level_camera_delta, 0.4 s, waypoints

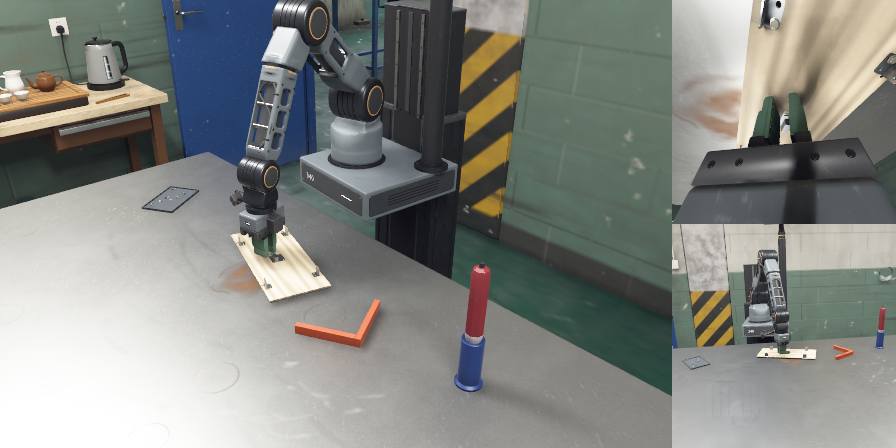R -175 688 1187, 0 100 1, 59 -1 81, 15. Base. Camera 1477, -1 47 88, 100 2 0

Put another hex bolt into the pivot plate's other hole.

R500479501500500500496 B500500501
